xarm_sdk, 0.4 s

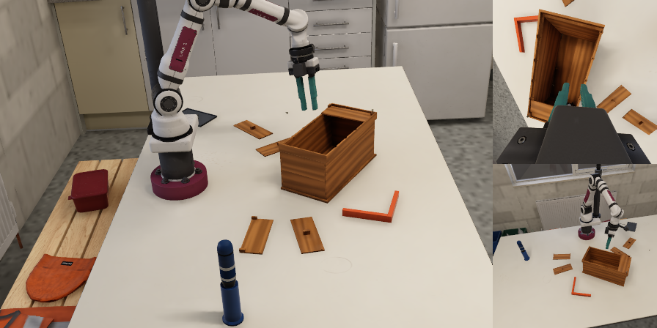R 399 63 217, 11 -16 -98, -91 38 -16, 22. Camera 363 -1603 975, -8 87 -49, 100 5 -8
arm.set_servo_cartesian([399.3, 62.9, 217.3, -170.5, -6.2, -113.9])
arm.set_gripper_position(237)

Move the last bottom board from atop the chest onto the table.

arm.set_servo_cartesian([443.7, 154.8, 213.3, -175.9, -1.2, -117.7])
